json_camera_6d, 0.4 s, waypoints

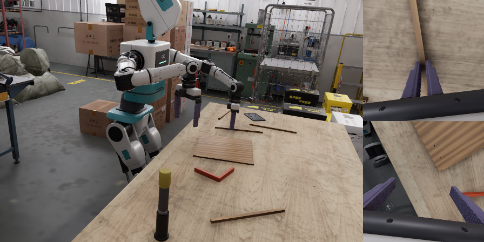R 21 -6 1465, -7 93 35, 65 31 -70, 128. L 312 41 1869, -7 93 35, -11 34 -93, 12. Base. Camera 678, 7 -94 -35
{"right": {"position": [0.021, -0.006, 1.465], "rotation": [0.758, -0.177, 0.628, 0.649, 0.309, -0.696], "gripper": 0.128}, "left": {"position": [0.312, 0.041, 1.869], "rotation": [0.992, 0.101, -0.076, -0.106, 0.343, -0.933], "gripper": 0.012}, "base": [0.000, 0.000, 0.000]}

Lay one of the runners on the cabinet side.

{"right": {"position": [0.026, -0.010, 1.467], "rotation": [0.769, -0.179, 0.613, 0.634, 0.326, -0.701], "gripper": 0.088}, "left": {"position": [0.313, 0.033, 1.865], "rotation": [0.992, 0.101, -0.076, -0.106, 0.342, -0.934], "gripper": 0.000}, "base": [0.000, 0.000, 0.000]}
